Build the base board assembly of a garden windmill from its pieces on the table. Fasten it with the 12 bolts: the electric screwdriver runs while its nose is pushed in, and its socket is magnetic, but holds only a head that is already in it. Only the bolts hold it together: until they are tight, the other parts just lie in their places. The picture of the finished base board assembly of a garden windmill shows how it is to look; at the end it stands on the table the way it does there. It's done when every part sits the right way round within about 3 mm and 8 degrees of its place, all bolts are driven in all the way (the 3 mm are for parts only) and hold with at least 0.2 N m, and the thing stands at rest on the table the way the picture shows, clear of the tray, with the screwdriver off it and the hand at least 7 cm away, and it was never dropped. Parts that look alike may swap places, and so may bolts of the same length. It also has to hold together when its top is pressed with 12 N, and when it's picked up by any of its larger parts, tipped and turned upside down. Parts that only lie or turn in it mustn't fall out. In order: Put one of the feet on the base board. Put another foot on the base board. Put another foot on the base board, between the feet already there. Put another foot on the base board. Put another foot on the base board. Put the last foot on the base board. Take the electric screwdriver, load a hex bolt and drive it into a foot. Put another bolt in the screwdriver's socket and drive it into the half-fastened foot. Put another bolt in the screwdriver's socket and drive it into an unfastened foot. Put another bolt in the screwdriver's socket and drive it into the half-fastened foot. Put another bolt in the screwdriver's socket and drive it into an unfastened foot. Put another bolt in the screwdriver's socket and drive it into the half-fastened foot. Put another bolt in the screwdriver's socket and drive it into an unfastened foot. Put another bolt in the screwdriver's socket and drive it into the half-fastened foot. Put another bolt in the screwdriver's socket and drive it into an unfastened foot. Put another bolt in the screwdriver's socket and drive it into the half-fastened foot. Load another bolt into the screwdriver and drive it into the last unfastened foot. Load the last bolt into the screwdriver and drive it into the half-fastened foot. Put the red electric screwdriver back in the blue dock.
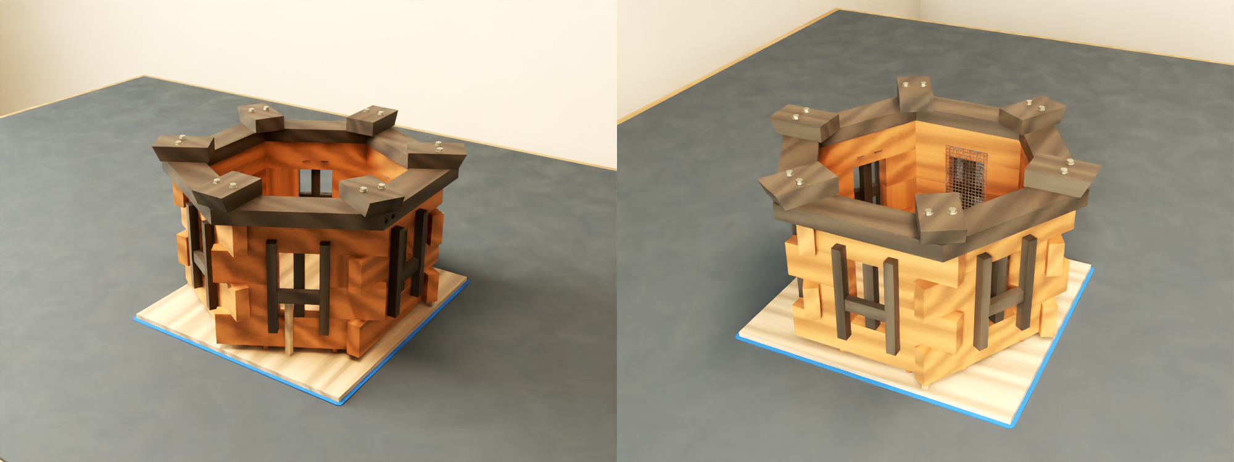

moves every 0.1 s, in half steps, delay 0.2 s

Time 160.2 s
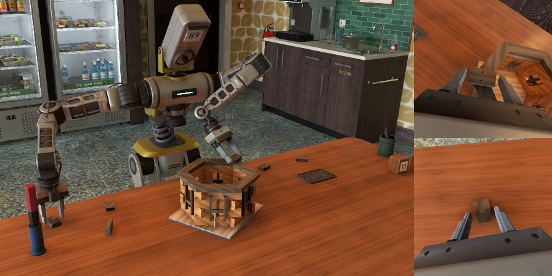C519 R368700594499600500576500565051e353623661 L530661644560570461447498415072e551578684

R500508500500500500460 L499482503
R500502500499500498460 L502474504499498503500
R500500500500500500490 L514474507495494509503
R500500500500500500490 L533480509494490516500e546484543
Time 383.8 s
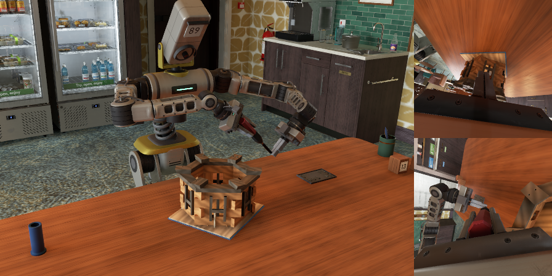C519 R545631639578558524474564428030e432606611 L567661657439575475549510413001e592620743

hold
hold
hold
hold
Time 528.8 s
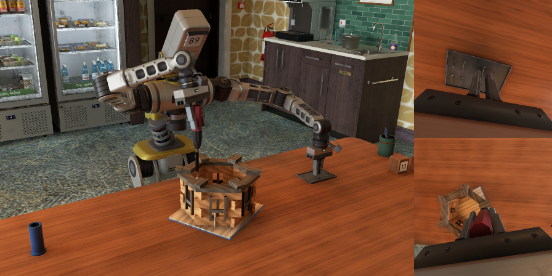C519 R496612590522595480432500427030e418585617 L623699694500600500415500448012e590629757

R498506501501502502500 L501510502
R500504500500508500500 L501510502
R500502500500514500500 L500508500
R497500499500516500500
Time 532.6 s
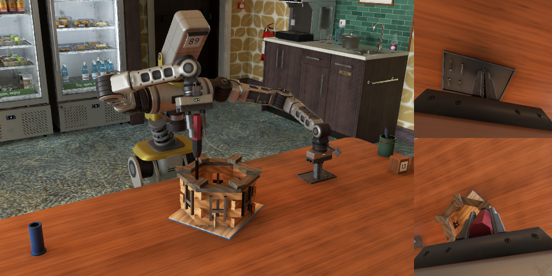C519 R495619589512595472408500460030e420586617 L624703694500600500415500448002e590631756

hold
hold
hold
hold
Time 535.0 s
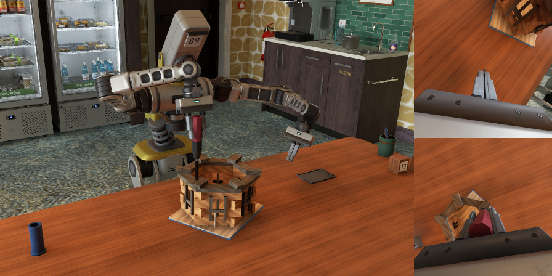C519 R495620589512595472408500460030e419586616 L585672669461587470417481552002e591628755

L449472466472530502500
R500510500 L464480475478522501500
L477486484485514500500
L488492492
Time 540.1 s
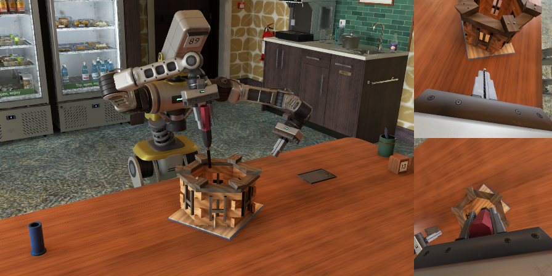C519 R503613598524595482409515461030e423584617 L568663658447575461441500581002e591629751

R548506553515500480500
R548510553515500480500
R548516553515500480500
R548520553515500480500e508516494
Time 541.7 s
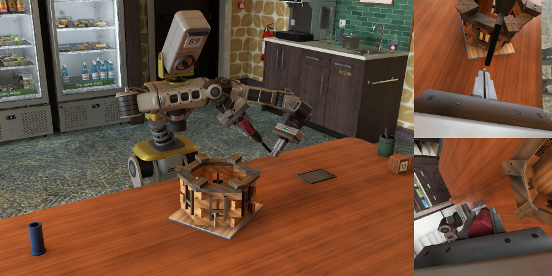C519 R544631638568572513431569477030e437599613 L568663658447575461441500581002e591630751

hold
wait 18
L497498499
L497496499
L497494499
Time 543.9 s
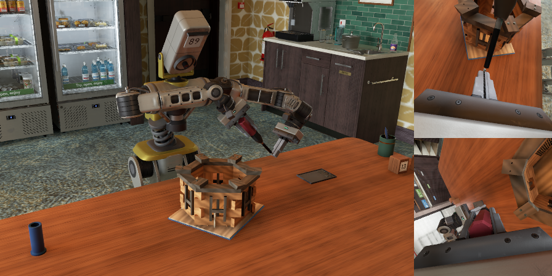C519 R544631638568572513431569477030e437600613 L568663658447575461441500581002e591630751

R500498500503502501500 L497496497
R499500498509510505500 L497496497499500498500
R497500499516518510500 L497498497497498499500
R498500501519522513500 L497498497497498499500
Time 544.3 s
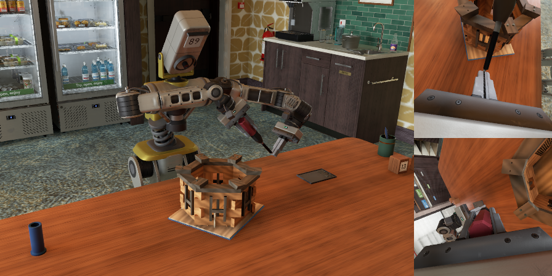C519 R544631638568573513431569478030e438600613 L568662657447575461441500581002e591630750

R498502501519524513500 L496498500497498499500
R498502501519524513500 L496498502497498499500
R498502501519524513500 L498496501497496499500
R501502502519524513500 L500496500
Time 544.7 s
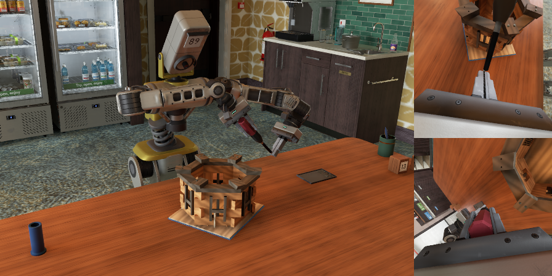C519 R544631638563577513423563498030e439598614 L567662657448575459440502580002e591629751

R500502500516518510500 L500496500497498499500
R501502502502500499500 L499498498498500501500
R501500502487484491500 L499500498501502502500
R501500502483478486500
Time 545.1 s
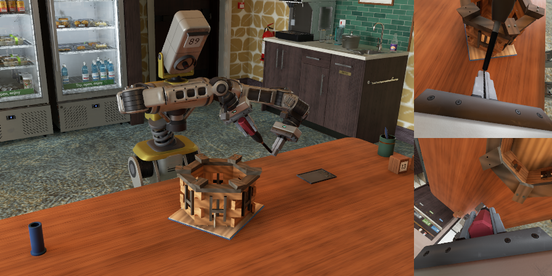C519 R543631638557581513418555520030e442596615 L567661657450576457438504579002e591629752

R503500501483476486500 L497498499501502502500
R503500501483476486500e491504495 L497498499502504504500
R503500503483476486500
R503500503481476487500 L497498499501502502500
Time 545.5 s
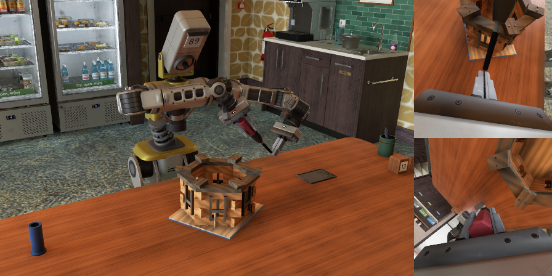C519 R543631638562577513422563501030e440598614 L567662657449576459439503579002e591629751

R503500501481476487500 L497498499502504504500
R503500501483478486500
R503500501482478484500 L497496499501502502500
R502498504482476484500 L498496501501502502500
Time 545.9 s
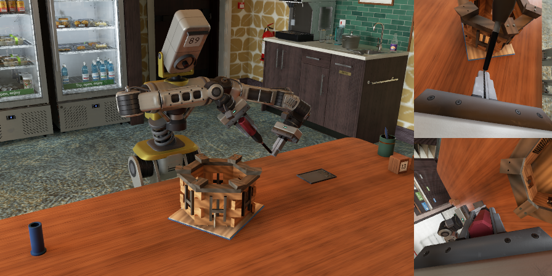C519 R544631638567573513430568478030e437599613 L567662657447575461441500581001e591629750

R503498503483476486500 L497498499501504502500
R503498503483476486500 L499498498502504504500
R502498504482476484500 L499498498
R502498504482476484500 L497498499501502502500
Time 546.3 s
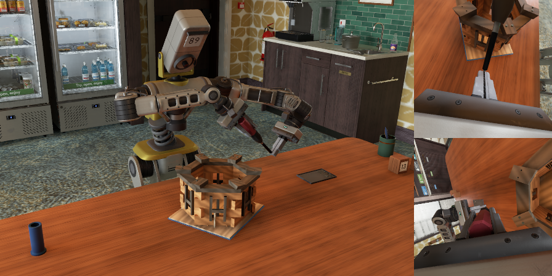C519 R544631638572567516443571458030e435602612 L567661657446575463443499582002e591629749

R502498504483476486500 L497498499503504501500
R502498504483476486500
R502500504483476486500 L499498498502502504500
R502498504483476486500 L498498501502502504500
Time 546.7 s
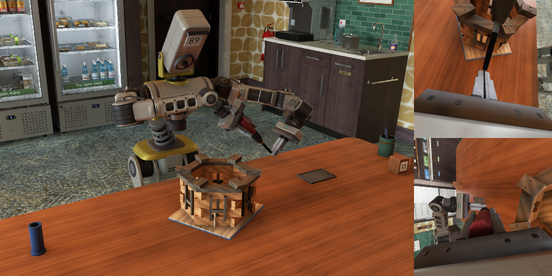C519 R545630638576562520460568439030e433606611 L567661657444576466445497583002e591630747

R502500504483480488500 L497498499501502502500
R501500502492488493500 L499498498
hold
hold
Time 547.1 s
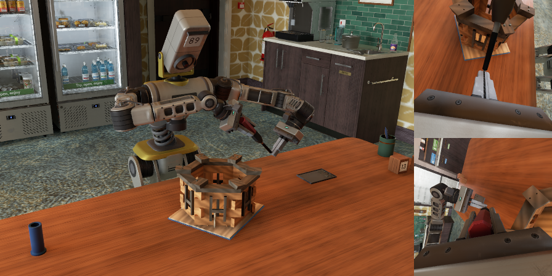C519 R545630639578557524478562424030e432610611 L567661657443575468446495584002e591630746

R501500502500500500500
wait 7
L501502502
L504508505
R500500500506506504500 L507508506
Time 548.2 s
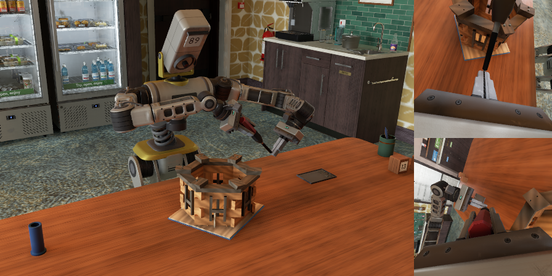C519 R545630639579557525481561423030e432611611 L567661657442575468446495584002e591630746

R499500498513516509500
R499498498517522512500
R499498498518522511500
R497498499519522513500
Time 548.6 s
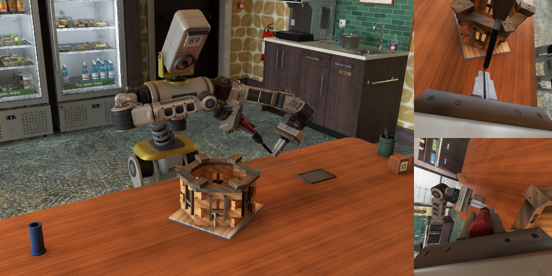C519 R545631639578559523474564427030e433610611 L568662658442575468446495584002e591630747

R497500499519524513500
R499498498519524513500e507476506
R497500499519522513500
R497498499518522511500 L500500500
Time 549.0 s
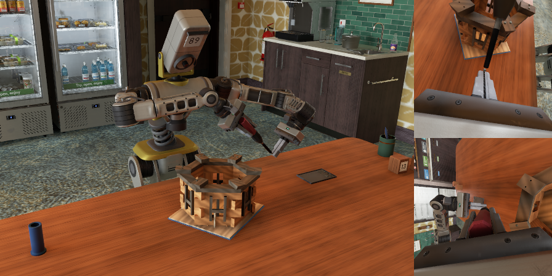C519 R545631638575563518455569443030e434606611 L568662658442575468446495584002e591630747

R498498501518522511500
R500500500517522514500
R499500498517524514500
R497500499513518509500
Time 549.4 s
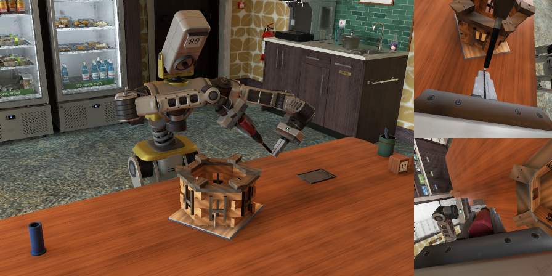C519 R544631638571568515440571463030e435602613 L568662658442575468446495584002e591631747

hold
hold
R500498500502500499500
hold
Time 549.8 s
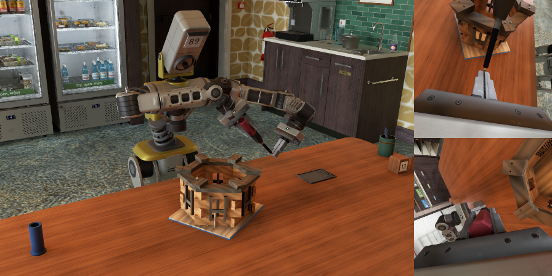C519 R544631638568572513431569477030e437600613 L568663658442575468446495584002e591631747

hold
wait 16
L497496499
L497494497
L497494497
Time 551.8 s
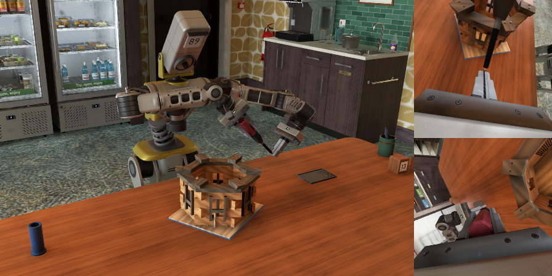C519 R544631638568572513431569478030e437600613 L568663658442575468446495584002e591631747

R498498501503504503500
R498498501510514508500 L498498496
R500500500517520512500 L498498496497498499500
R499500498519522513500 L495498498
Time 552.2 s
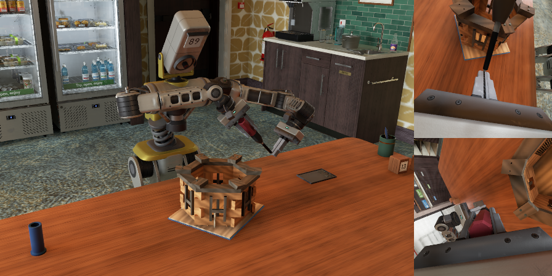C519 R544631638567573513430569479030e437600613 L567662658442575468446495584002e591631746

R498502501519524513500 L494498501497498499500
R498502501519524513500 L496496502497498499500
R499502503518522511500 L499496503497498499500
R498504501518524511500 L500494500497496499500
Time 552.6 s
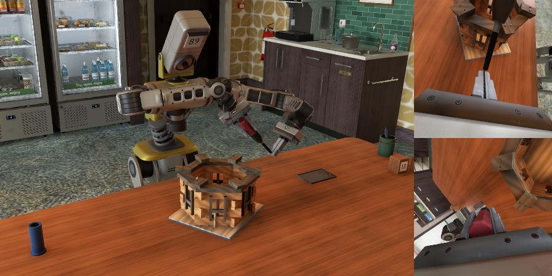C519 R544631638562577513422562500030e440597615 L567662657444575466445496583002e591631747

R498502501512514508500 L501496497
R501502502497496497500 L499498498499502503500
R503500503486482489500
R503500501483476486500 L497500499501502502500
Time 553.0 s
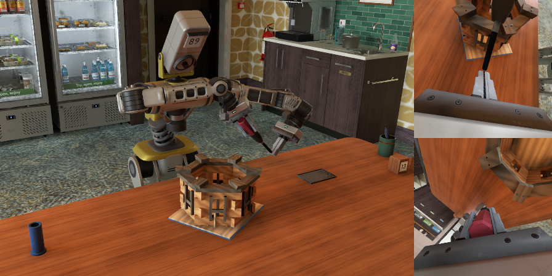C519 R543631638558581513419555520030e441596615 L567661657445576464443498582002e591630748

R503498501483476486500 L497498499503502501500
R503498501483476486500 L497498499502502504500
R503498501483476486500 L497498499502502504500
R501498502481476487500e489506496 L499500498503504501500
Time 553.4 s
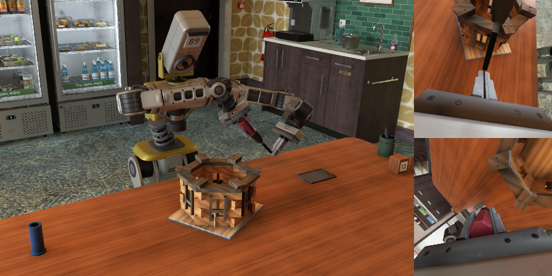C519 R544631638563577512422563500030e439598614 L567661657444575466445496583002e591630747

R501498502482476484500
R501498502483476486500 L500498500501502502500
R501496502483476486500 L498498501502502504500
R501496502483476486500 L500498500501502502500
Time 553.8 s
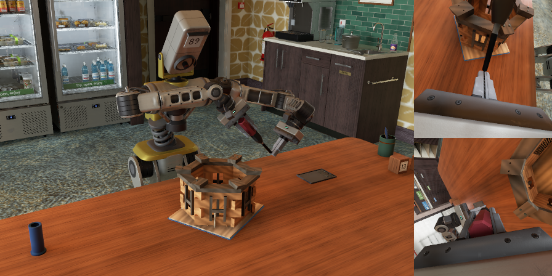C519 R544631638568572513432569477030e437600613 L567661657442575468446495584001e591631746

R501498502483476486500 L500500500503502501500
R502498504483476486500 L500500500503502501500
R502498504483476486500 L500500500501504502500
R501496502483476486500 L500498500501504502500
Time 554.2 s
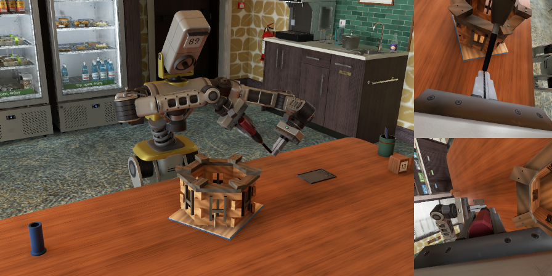C519 R544631638573566516445571456030e435603612 L567661657441575470448492585002e591631744

R501496502483478486500 L500498500503502501500
R501498502483478486500 L500500500503502501500
R501498502481476487500 L498500501502502504500
R501498502481476487500 L499498498502502504500
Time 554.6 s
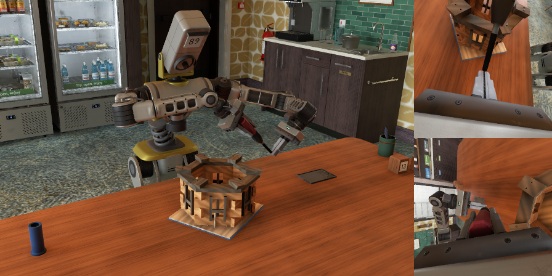C519 R545630638577561520462568437030e433607611 L567661657439575473450491586002e591631743

R499498503486482489500
hold
hold
R501500502500498500500
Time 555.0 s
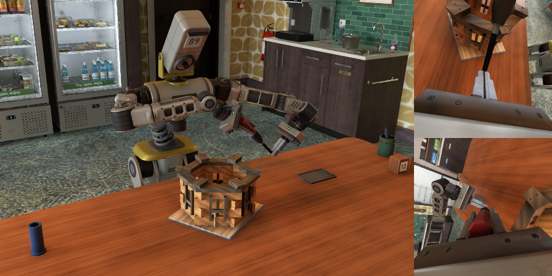C519 R545630639579556524480562424030e432611611 L567661657438574475451489587002e591631742

L500500500
hold
hold
hold
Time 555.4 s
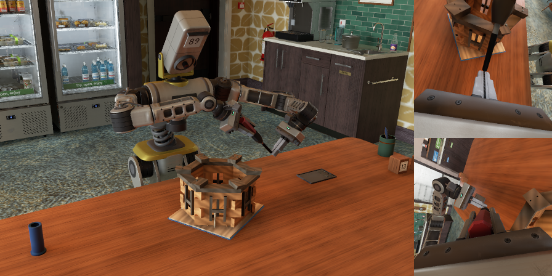C519 R545630639579556525481561423030e432611611 L567661657438574475451489587002e591631742

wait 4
R499498503494492496500
R499498503486480489500
R499498503483474486500
R499498503481474487500
R500498504480474485500e502514499
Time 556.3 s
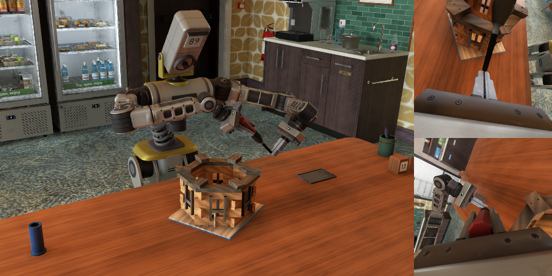C519 R545630639579555527488557419030e432613611 L567661657438574475452489587001e591631742

R500498504480474485500
R499498503487482491500
R499500503494492496500
hold
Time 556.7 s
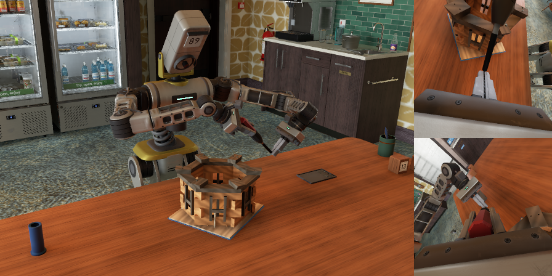C519 R545630639579550534511544411030e431617610 L567661657438574475451489587001e591631742

hold
hold
L501500502
L504504505
R500500500503502503500 L507508506
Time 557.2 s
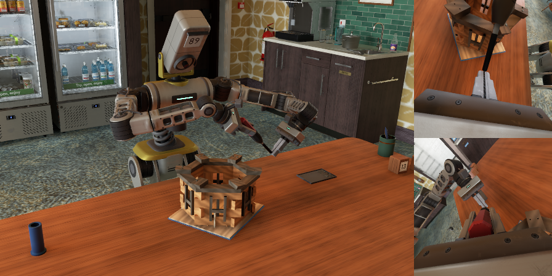C519 R545630640579550535515541410030e431618610 L567661657438574475452489587002e591631742

R499498498510512508500
R498496496517520514500 L506504504502500499500
R498496496520522515500
R501498497519524513500 L500500500
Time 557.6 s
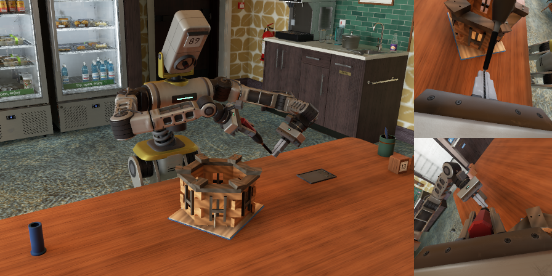C519 R545630640579551533507546412030e432617611 L568662658438574475452489587002e591632742

R501498497519524513500
R499500498519524513500
R499500498519524513500
R499500498519524513500
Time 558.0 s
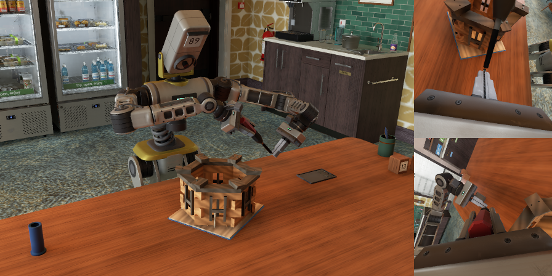C519 R545630639579556527486559420030e432612611 L568662658438574475452488587002e591631742

R499498498519524513500
R497500499519524513500
R497500499519524513500
R499500498519522513500
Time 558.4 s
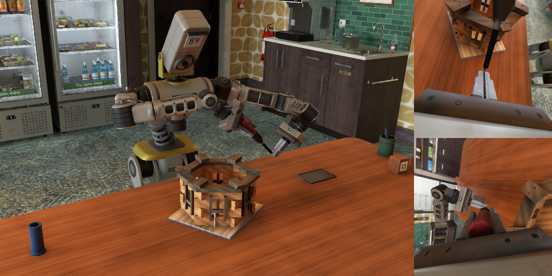C519 R545631639577560521466567434030e433608611 L568662658438574475452488587002e591631742

R499500498519522513500
R497500499520524515500
R497498499519524513500e507476506
R497498499519524513500
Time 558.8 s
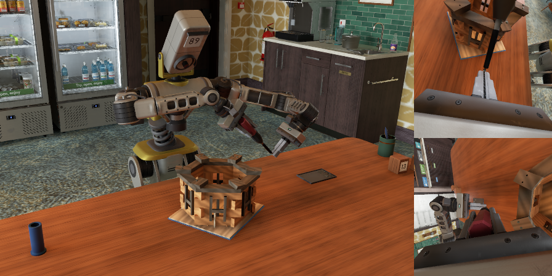C519 R545631638573566517448571452030e434604612 L568662658438574475452488587002e591631742

R497500499519524513500
R500500500517520512500
R500498500510512507500
hold
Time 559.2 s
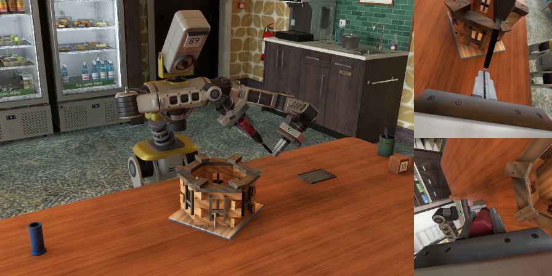C519 R544631638569571514433570473030e436600613 L568662658438574475452488587002e591631742

hold
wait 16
L497498499
L494496496
L494494496
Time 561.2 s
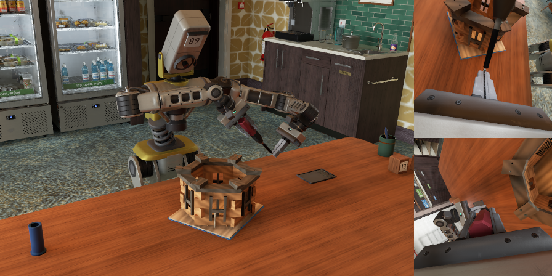C519 R544631638568572513431569477030e437599613 L568662658438574475452488587002e591631742

L497496497
R498500501507508506500 L497496497
R498502501516518510500 L497496495497498499500
R498502501519522513500 L496496495
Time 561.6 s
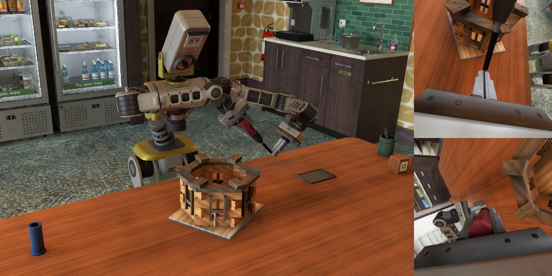C519 R544631638568572513431569477030e437599613 L567662657438574475452488587002e591631742

R498502501519522513500 L495498498497498499500
R499504503519524513500 L496496500496496500500
R499504503519524513500 L497494503496496500500
R501504502519524513500 L498494501497498499500
